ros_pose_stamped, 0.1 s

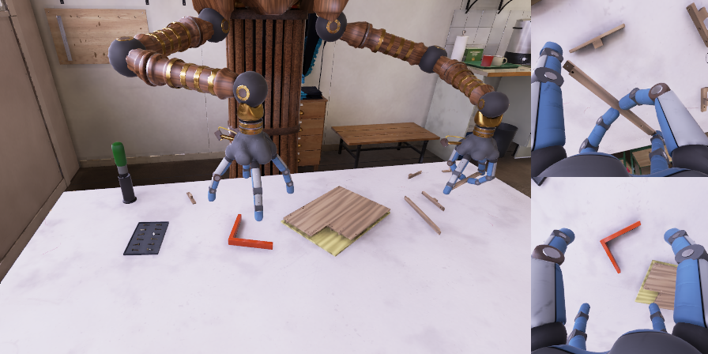R 719 -190 168, 0 0 -100, 0 100 0, 195, tips 0 -110 179, 109 0 179, 0 109 179, -109 0 179. L 623 604 73, 0 1 -100, -92 -40 0, 7, tips 0 13 161, 126 0 173, 0 -14 161, -123 0 175. Base. Camera 1467 -302 629, -86 17 -48, 19 98 1
right_pose: {position: {x: 0.7192, y: -0.1901, z: 0.1678}, orientation: {x: 0.002, y: -1.000, z: -0.002, w: 0.000}}
right_gripper: {position: 0.1954}
right_thumb: {thumb_x: 0.0000, thumb_y: -0.1096, thumb_z: 0.1789}
right_index: {index_x: 0.1094, index_y: -0.0001, index_z: 0.1790}
right_middle: {middle_x: 0.0000, middle_y: 0.1094, middle_z: 0.1790}
right_ring: {ring_x: -0.1095, ring_y: -0.0001, ring_z: 0.1790}
left_pose: {position: {x: 0.6226, y: 0.6036, z: 0.0729}, orientation: {x: -0.837, y: 0.547, z: 0.003, w: 0.002}}
left_gripper: {position: 0.0070}
left_thumb: {thumb_x: 0.0000, thumb_y: 0.0127, thumb_z: 0.1611}
left_index: {index_x: 0.1264, index_y: 0.0001, index_z: 0.1725}
left_middle: {middle_x: -0.0001, middle_y: -0.0140, middle_z: 0.1609}
left_ring: {ring_x: -0.1232, ring_y: 0.0001, ring_z: 0.1746}
base: {forward: 0.0000, left: 0.0000, turn_left: 0.000}

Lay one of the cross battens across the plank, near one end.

right_pose: {position: {x: 0.7193, y: -0.1897, z: 0.1676}, orientation: {x: 0.002, y: -1.000, z: -0.002, w: 0.000}}
right_index: {index_x: 0.1093, index_y: -0.0001, index_z: 0.1790}
right_middle: {middle_x: 0.0000, middle_y: 0.1093, middle_z: 0.1790}
right_ring: {ring_x: -0.1093, ring_y: -0.0001, ring_z: 0.1790}
left_pose: {position: {x: 0.6190, y: 0.5533, z: 0.0765}, orientation: {x: -0.781, y: 0.625, z: 0.002, w: -0.003}}
left_gripper: {position: 0.0000}
left_thumb: {thumb_x: 0.0000, thumb_y: 0.0049, thumb_z: 0.1548}
left_index: {index_x: 0.1254, index_y: 0.0002, index_z: 0.1733}
left_middle: {middle_x: -0.0001, middle_y: -0.0014, middle_z: 0.1511}
left_ring: {ring_x: -0.1287, ring_y: 0.0000, ring_z: 0.1704}
base: {forward: 0.0001, left: 0.0000, turn_left: 0.000}
